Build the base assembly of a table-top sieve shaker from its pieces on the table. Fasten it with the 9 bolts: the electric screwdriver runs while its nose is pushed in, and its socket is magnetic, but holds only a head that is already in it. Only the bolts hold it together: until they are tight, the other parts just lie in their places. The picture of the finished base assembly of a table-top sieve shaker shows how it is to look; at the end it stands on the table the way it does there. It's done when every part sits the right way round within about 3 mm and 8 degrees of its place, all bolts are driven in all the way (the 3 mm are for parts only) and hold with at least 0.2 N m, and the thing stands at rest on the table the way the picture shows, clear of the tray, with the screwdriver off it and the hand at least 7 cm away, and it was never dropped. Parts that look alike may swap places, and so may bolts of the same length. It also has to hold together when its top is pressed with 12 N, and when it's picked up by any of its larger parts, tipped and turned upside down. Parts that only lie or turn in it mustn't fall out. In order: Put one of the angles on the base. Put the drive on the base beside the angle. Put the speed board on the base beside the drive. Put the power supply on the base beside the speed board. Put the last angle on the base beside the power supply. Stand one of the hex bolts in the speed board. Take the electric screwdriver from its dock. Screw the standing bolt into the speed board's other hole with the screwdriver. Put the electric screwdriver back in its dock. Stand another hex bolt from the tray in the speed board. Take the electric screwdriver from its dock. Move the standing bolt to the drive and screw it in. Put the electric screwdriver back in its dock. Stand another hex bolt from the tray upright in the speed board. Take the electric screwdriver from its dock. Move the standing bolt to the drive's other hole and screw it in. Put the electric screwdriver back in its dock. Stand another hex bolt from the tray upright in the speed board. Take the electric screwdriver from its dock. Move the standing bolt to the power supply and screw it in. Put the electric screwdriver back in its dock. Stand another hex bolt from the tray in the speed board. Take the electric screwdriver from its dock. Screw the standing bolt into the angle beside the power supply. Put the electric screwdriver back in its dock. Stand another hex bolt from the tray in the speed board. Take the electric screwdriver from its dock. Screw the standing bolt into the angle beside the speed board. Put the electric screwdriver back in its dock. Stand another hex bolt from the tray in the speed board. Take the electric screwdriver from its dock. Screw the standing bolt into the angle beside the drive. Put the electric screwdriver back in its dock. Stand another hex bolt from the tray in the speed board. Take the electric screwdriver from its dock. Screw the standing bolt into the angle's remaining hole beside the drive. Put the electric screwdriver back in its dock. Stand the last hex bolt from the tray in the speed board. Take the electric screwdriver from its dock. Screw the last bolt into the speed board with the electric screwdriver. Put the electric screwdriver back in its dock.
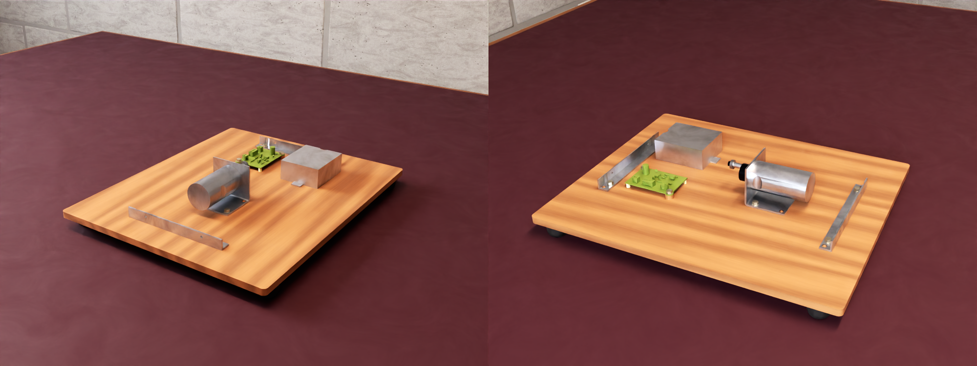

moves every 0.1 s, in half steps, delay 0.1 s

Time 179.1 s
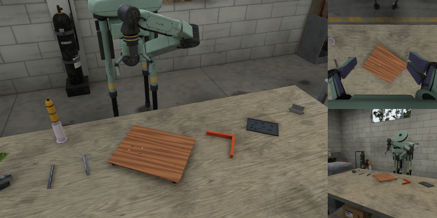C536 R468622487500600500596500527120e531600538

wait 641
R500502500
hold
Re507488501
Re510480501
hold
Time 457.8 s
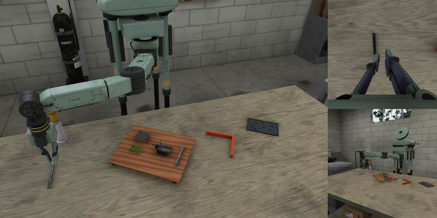C536 R390671409500600500598500522014e467615456

B500483500
B499490500
hold
hold
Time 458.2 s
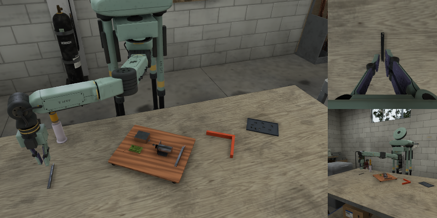C536 R385671407500600500598500522014e462615455

hold
hold
hold
hold
hold
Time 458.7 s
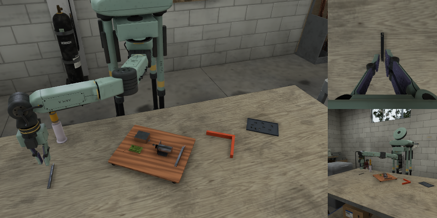C536 R385671407500600500598500522014e463615455

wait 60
R500502500
R500508500
R500518500
R503528501
R504538500
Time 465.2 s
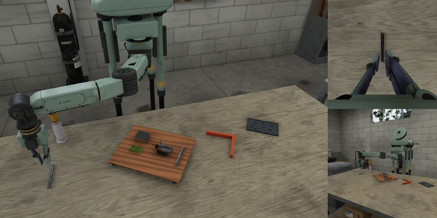C536 R386675408500600500598500522014e463616454

R504546500
R503552501
R503550501
R502542499
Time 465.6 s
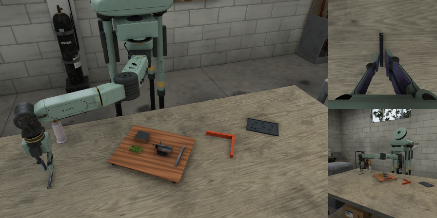C536 R386684408500600500597500522014e464622454

R503532501
R502522499
R502512499
R500504500
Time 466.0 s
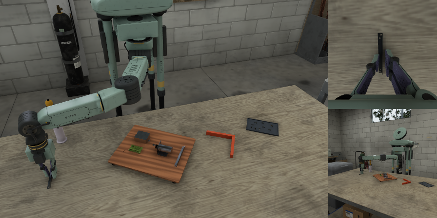C536 R387690407500600500598500522014e464624454

hold
R500500500500500500486
hold
hold
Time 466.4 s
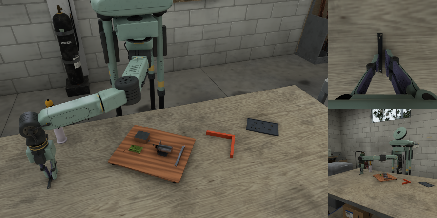C536 R387690407500600500598500522009e465624454

hold
hold
hold
hold
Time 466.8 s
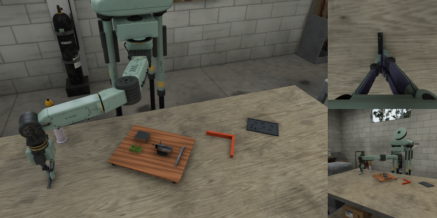C536 R387691407500600500598500522001e465624454

hold
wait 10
R498498501
R498492501
R497486499
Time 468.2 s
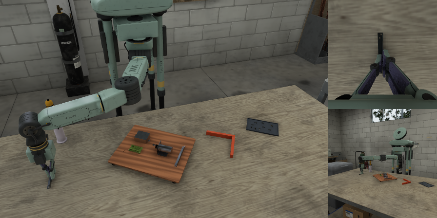C536 R387690408500600500598500522000e464624454

R500478500500498500500
R504468502502490499500
R509456504500478500500
R517444509500460500500
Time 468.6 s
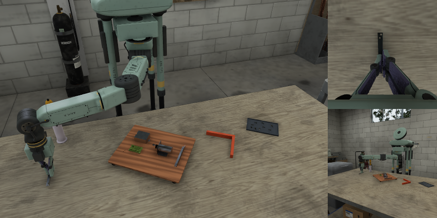C536 R387684408500600500596500528000e465620454

R528440516500444500500
R542446525500430500500
R559460535503422501500
R572480546503418501500
